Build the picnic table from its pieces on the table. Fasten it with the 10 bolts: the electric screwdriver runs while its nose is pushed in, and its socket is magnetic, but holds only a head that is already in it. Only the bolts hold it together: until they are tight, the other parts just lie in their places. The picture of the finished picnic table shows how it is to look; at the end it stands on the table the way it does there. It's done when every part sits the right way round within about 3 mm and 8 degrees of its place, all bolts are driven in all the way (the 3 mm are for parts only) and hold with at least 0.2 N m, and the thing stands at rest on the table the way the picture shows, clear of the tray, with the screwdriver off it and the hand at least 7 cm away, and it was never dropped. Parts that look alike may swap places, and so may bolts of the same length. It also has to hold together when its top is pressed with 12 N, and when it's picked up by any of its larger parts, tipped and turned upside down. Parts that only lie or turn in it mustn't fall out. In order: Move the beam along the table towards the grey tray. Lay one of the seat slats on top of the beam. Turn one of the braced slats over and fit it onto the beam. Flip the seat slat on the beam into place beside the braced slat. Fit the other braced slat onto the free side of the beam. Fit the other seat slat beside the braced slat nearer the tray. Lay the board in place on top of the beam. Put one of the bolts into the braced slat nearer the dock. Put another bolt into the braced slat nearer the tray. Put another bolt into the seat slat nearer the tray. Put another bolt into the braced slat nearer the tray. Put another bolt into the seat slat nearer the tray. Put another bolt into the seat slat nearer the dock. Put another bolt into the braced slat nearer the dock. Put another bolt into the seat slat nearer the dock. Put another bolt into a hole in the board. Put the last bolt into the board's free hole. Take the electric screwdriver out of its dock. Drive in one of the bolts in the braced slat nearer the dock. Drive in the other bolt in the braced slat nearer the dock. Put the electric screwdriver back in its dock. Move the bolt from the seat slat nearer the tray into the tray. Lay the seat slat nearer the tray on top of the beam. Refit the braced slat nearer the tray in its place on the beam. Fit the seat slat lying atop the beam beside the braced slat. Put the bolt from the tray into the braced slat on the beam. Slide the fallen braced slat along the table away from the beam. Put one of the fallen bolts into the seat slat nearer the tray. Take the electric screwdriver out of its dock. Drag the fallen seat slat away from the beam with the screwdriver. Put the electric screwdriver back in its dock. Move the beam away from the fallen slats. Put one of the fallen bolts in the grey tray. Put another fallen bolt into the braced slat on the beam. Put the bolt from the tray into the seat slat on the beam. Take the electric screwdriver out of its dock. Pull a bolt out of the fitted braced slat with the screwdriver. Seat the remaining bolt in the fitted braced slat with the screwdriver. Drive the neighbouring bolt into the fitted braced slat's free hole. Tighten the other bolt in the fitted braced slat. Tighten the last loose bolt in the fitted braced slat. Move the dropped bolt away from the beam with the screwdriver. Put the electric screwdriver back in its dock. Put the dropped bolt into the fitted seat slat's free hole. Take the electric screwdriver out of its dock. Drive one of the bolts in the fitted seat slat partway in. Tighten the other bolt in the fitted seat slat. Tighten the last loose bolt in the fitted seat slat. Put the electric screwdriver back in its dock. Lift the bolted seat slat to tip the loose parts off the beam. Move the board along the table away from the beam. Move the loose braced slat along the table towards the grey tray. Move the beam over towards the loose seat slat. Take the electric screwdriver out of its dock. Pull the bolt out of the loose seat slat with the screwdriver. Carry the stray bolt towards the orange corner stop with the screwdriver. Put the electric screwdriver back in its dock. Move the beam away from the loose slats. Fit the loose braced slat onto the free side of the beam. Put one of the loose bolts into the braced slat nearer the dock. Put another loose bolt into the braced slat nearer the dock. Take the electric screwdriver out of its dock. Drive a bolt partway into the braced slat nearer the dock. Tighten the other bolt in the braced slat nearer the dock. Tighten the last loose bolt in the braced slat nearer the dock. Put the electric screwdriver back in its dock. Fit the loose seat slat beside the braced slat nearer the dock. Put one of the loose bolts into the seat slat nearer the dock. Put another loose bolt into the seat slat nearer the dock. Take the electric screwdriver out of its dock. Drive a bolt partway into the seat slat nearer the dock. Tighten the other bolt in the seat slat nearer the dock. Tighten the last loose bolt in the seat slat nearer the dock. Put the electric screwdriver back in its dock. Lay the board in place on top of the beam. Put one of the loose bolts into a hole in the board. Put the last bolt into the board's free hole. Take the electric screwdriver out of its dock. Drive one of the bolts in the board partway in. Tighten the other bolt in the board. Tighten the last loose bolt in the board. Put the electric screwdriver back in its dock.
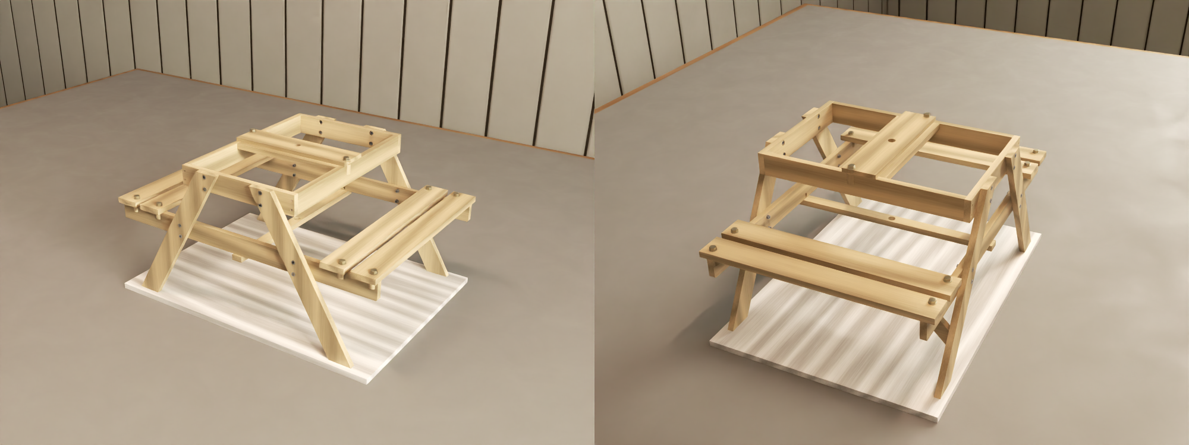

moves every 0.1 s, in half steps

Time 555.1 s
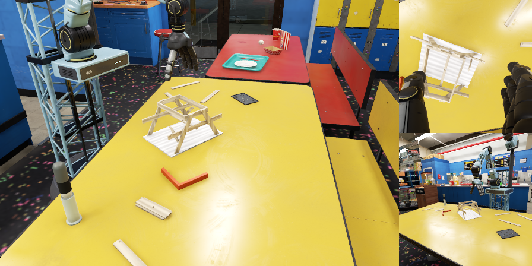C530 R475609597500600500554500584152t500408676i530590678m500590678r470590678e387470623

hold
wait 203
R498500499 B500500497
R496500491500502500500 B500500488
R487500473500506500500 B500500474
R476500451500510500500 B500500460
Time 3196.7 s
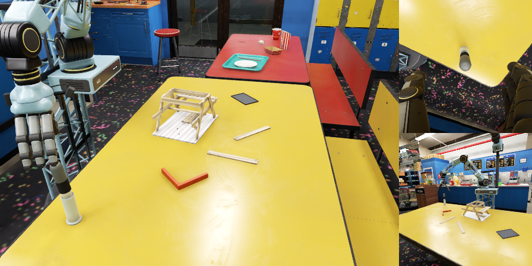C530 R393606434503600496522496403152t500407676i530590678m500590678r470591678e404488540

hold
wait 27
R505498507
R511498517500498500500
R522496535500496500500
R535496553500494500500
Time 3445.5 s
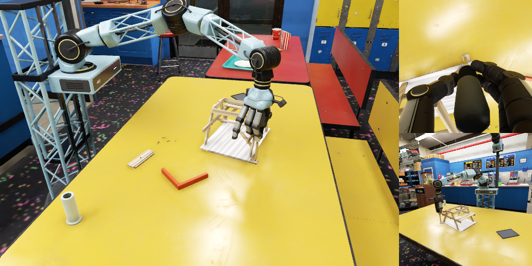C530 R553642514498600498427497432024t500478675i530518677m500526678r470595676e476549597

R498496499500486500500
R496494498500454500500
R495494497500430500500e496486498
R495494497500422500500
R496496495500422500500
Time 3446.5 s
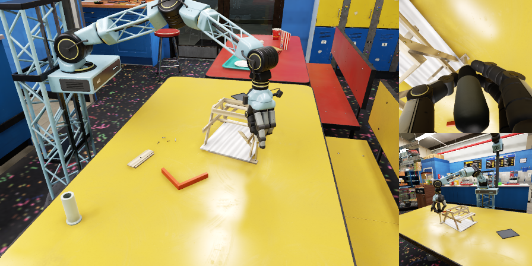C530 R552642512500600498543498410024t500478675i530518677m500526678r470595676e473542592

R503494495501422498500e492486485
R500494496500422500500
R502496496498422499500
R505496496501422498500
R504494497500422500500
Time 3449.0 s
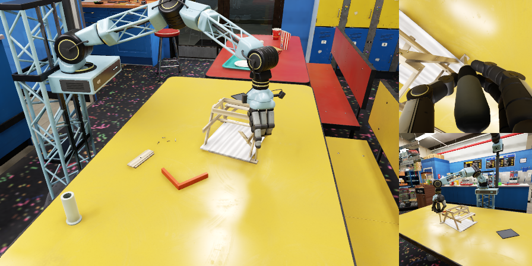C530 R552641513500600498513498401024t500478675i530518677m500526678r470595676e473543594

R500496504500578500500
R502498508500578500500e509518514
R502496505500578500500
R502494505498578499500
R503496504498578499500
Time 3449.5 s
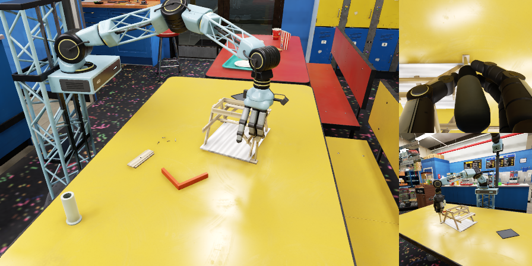C530 R553641514498600498443497418024t500478675i530518677m500526678r470595676e475548596

R503494504500562500500e506516506
R502496501500532500500
hold
hold
hold
hold
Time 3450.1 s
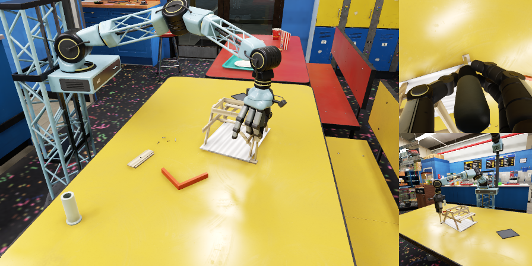C530 R553642514497600499427497432024t500478675i530518677m500526678r470595676e476550597

hold
hold
hold
hold
hold
hold
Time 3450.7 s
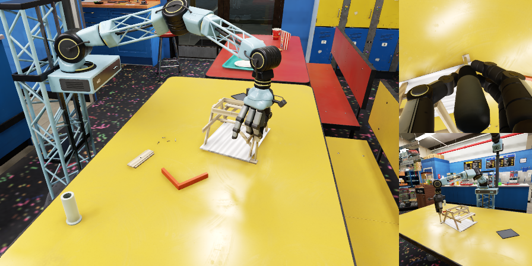C530 R553642514497600499427497432024t500478675i530518677m500526678r470595676e476550597

hold
hold
hold
hold
hold
hold
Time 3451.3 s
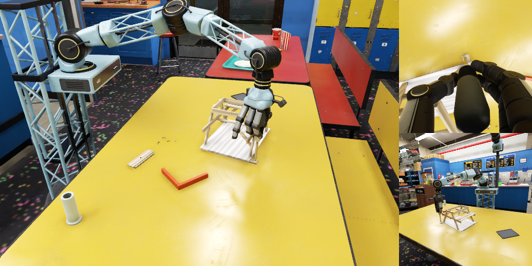C530 R553642514497600499427497432024t500478675i530518677m500526678r470595676e476550597

hold
hold
hold
R499496502500492500500
R497496501500464500500
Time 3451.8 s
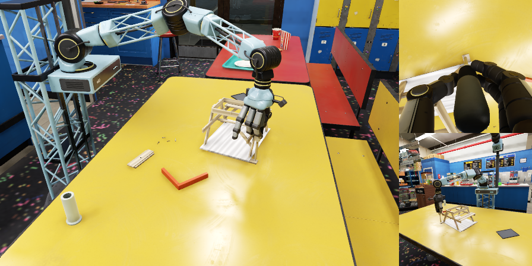C530 R553642514497600499431497428024t500478675i530518677m500526678r470595676e476550597

R496494498501436498500
R495494497501424498500
R496494495500422500500e495484497
R497496496498422499500
R497498496500422500500
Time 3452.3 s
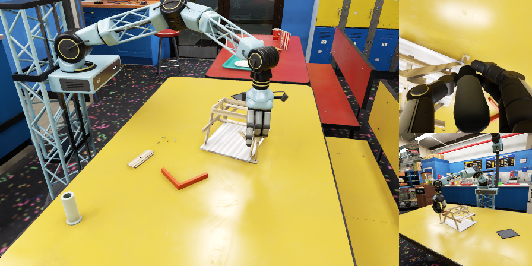C530 R553642513499600498495498400024t500478675i530518677m500526678r470595676e475545596

R497494494500422500500
R499494493500422500500
R501496494500422500500e492488485
R501494494500422500500
R501494494501422498500
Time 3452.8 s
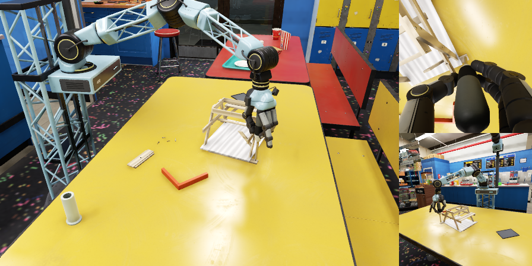C530 R553641512501600498564498423024t500478675i530518677m500526678r470595676e472541591

R503494495501422498500
R504496497500422500500e493490483
R504496497500422500500
R503496499500422500500
R504494497501422498500
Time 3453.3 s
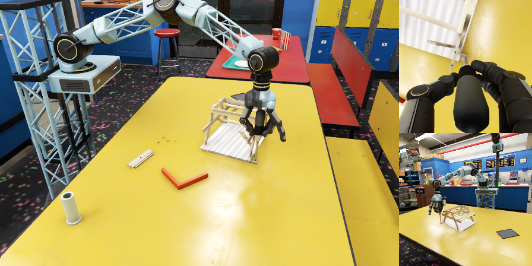C530 R554642511502600499598498479024t500478675i530518677m500526678r470595676e470538585

R505496498501422498500e494494481
R505496498500422500500
R504496500500422500500
R502494501500436500500
R499494502500494500500
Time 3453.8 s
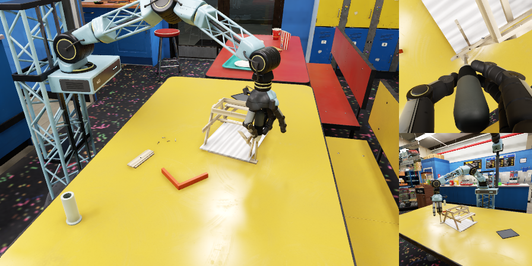C530 R555641510502600501588498548024t500478675i530518677m500526678r470595676e468536580

R497496501501552498500
R495498502501576498500
R493496501500580500500e509510525
R494494503502578501500
R495494504502578501500
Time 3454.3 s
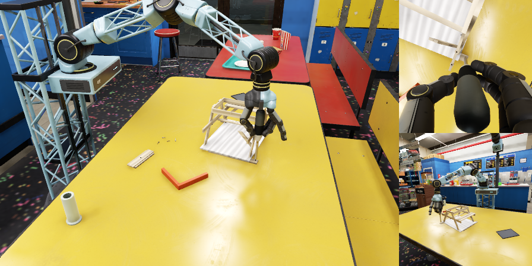C530 R554641511502600500598498480024t500478675i530518677m500526678r470595676e470537585

R495494502500578500500
R494496503500578500500e509512525
R495496504500578500500
R497496505500578500500
R497496505500578500500
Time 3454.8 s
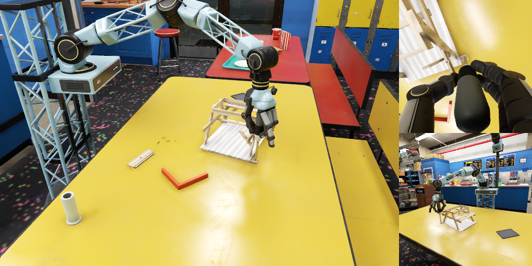C530 R553641512501600498564498424024t500478675i530518677m500526678r470595676e472540590

R497496505500578500500
R497496505500578500500e509516521
R497494505500578500500
R501496507500578500500
R502496505500578500500
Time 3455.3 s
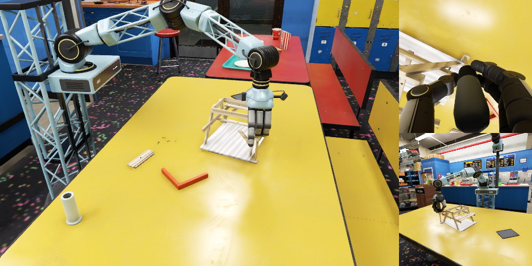C530 R552641513499600498488498401024t500478675i530518677m500526678r470595676e474545595

R503496504499578497500e507518513
R500496504498578499500
R502496505500578500500
R503496504500570500500
R502496501500542500500
